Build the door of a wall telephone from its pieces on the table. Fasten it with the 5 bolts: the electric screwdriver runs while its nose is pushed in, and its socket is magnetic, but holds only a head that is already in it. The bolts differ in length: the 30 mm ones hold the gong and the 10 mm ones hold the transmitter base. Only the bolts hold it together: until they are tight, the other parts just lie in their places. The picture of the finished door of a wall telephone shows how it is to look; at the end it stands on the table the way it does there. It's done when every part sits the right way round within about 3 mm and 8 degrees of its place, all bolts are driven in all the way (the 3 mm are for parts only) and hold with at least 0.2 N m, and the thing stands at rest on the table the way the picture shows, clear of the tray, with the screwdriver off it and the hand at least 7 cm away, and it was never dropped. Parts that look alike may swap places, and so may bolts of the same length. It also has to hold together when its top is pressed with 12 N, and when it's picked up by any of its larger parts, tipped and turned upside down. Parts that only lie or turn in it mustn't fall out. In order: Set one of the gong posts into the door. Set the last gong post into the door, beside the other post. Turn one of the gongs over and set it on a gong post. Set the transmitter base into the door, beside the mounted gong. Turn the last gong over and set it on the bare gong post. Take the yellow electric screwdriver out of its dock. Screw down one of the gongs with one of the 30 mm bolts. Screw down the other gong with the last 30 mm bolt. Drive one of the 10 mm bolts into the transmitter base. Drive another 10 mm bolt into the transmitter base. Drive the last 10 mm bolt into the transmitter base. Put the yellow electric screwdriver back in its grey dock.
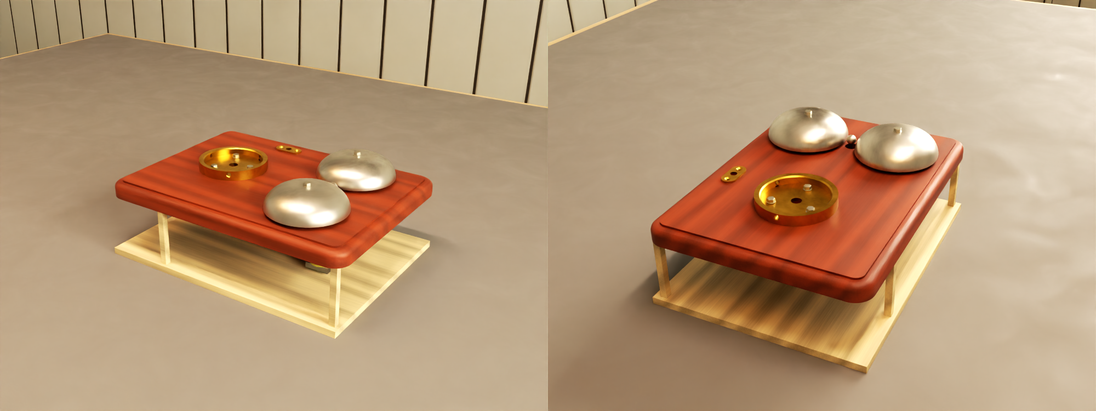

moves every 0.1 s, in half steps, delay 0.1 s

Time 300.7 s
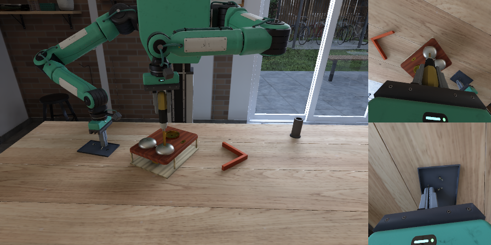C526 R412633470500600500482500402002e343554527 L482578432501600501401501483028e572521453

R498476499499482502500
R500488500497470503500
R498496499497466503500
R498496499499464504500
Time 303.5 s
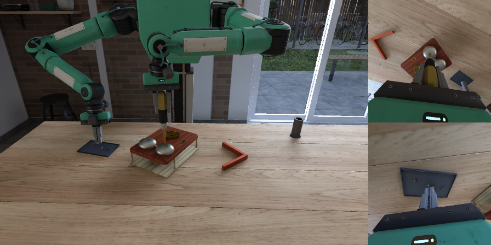C526 R409627465504597476599498510002e336539528 L482578432501600501401501483028e572521453

R501496498494464500500
R501496496495464496500
R502496499494464494500
R502496499494466494500
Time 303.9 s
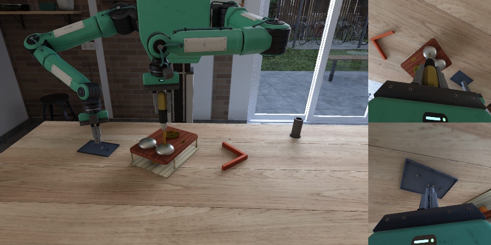C526 R409627464511596473594499534002e334537530 L482578432501600501401501483028e572521453

R502496499494466494500
R502496499494464492500
R502496501492464491500 L504498501
R502494501492464493500 L504488501
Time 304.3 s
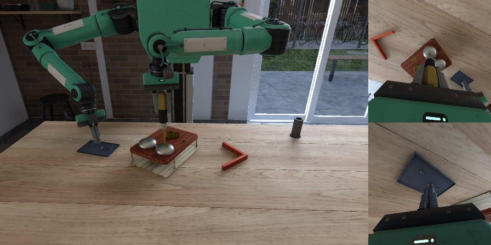C526 R409626464523594473581497559002e333533533 L482578432501600501401501483028e572521453

R504494501494464494500 L501478502498502501500
R504496501494464494500 L499464502495504503500
R501496502494464494500 L490456512490506505500
R503494503494464494500 L475458528487510509500e495478496
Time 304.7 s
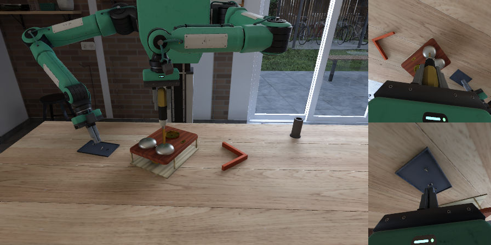C526 R409626463535591476562497579002e332531534 L482574432500600499401499485028e573519453

R503494503494464494500e500494492 L460470542487514509500
R501494502494464492500 L455486553487514509500
R502494501494464492500 L451494556484514510500
R503496503496464493500 L453498559484514510500
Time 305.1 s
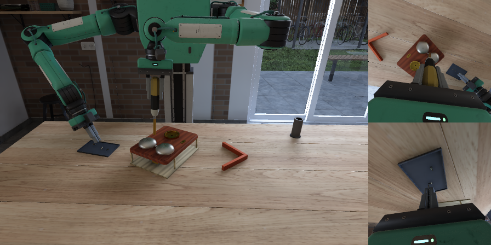C526 R409625464547587484535499594002e332529533 L472568442492599488400491496028e569516452

R503496503499464491500 L452498561486512510500
R503496505501464490500 L450500562486512510500
R503496505503466490500 L450500562484514510500
R500494506504466489500 L450502562484514510500
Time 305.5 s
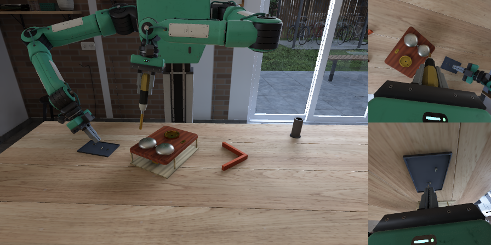C526 R409624464554584495512498599002e332530531 L462568453484597480401485506028e563518451

R500494506502464488500 L452504561484514510500
R500494506501464490500 L453508559484514510500e450506499
R500496506503464490500 L451512558484514510500
R501496504503464490500 L450516560484514510500
